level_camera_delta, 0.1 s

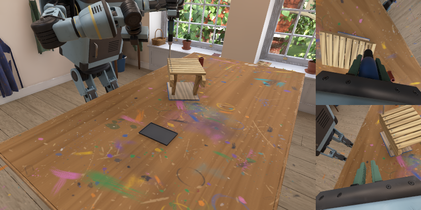R -87 247 959, 6 78 62, 100 0 -10, 15. L 81 224 1274, 0 100 -1, -1 1 100, 36. Base. Camera 563, 1 50 86, 100 -2 0

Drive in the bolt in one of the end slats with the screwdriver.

R500500500 L500502500500500500464 B500500500
